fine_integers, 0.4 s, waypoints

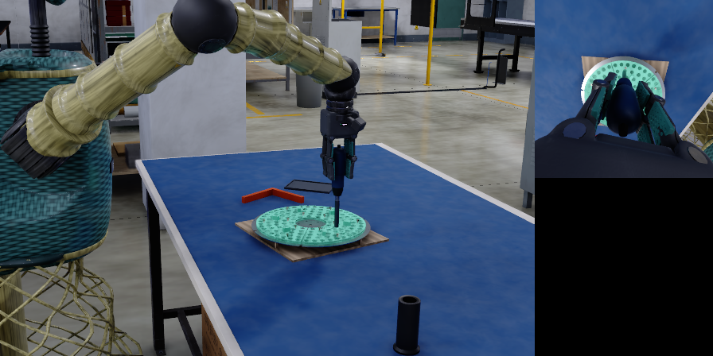R 752 -166 200, 1 1 -100, -99 -15 -1, 34. Base. Camera 370 -1765 646, 12 95 -27, 99 -13 0
75171,-16571,19985,-23777,20381,-2,3403,0,0,0

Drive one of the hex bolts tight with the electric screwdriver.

75237,-16557,19470,-23778,20369,-25,2400,0,0,0
